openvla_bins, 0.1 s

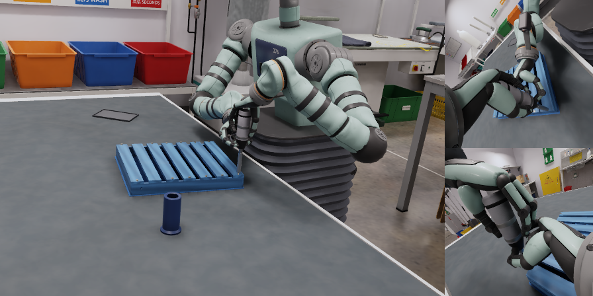R 54 -3 1305, 51 68 -53, -80 15 -59, 11, tips 14 23 90, 16 56 92, 5 38 53. L 55 -45 1299, -10 93 35, 73 31 -61, 37, tips 13 -14 104, 20 -63 105, 6 -64 106. Base. Camera 567, 9 -93 -35

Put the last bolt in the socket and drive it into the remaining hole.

128 128 128 128 128 128 0 128 128 128 128 128 128 128 128 128 127 129 128 128 128 128 115 128 128 128 128 128 128 128 128 128 128 128 128
